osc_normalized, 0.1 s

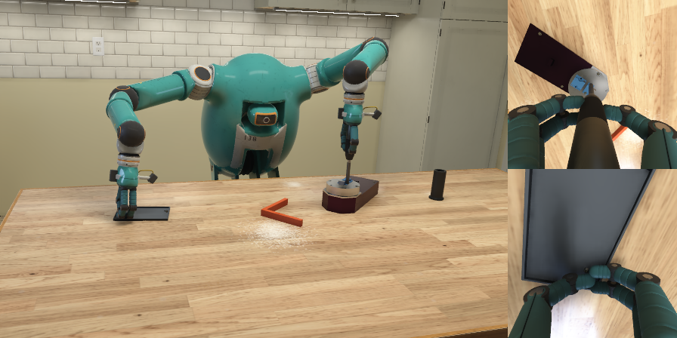R 593 -523 3, 15 -13 -98, 97 22 12, 0, tips 0 -5 128, 12 5 129, -12 4 130. L 613 133 175, 2 0 -100, 96 -26 2, 19, tips 0 20 128, 12 -18 129, -12 -15 129. Base. Camera 1915 -524 527, -92 26 -28, 26 97 4

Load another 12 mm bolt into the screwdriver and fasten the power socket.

[0.002, 0.000, 0.004, 0.000, 0.000, 0.000, 1.00, 0.000, 0.000, 0.000, 0.000, 0.000, 0.000, 0.000, 0.000, 0.000, 0.000, 0.000, 0.000, 0.000, 0.000, 0.000, 0.94, 0.000, 0.000, 0.000, 0.000, 0.000, 0.000, 0.000, 0.000, 0.000, 0.000, 0.000, 0.000]
